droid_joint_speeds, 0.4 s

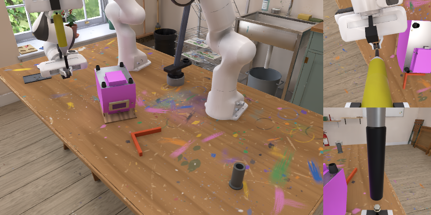R joints 16 18 -4 131 107 71 31, 581 -85 217, 21 97 -15, 98 -21 0, 2. L joints 18 27 31 67 -15 90 -65, 582 -77 449, 0 1 -100, -93 37 0, 34. Camera 1031 974 735, -58 -61 -54, -73 69 0

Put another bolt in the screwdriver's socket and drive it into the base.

[0.00, -0.07, 0.00, 0.02, -0.02, -0.02, 0.06, 0.95, 0.00, 0.00, 0.00, 0.00, 0.00, 0.00, 0.00, 1.00]
